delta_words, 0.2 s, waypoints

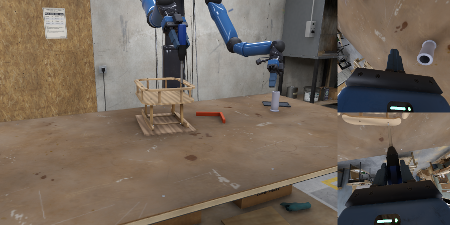R 51 41 1165, 30 78 -55, 88 0 47, 36. L 531 254 1465, -23 84 -50, 56 53 64, 0. Base. Camera 406, 0 26 96, 100 0 0

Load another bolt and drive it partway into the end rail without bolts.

R up 1 away 1 tipaway 0 close 36 L right 43 down 5 away 27 cw 7 tipright 9 open 1 B500500499
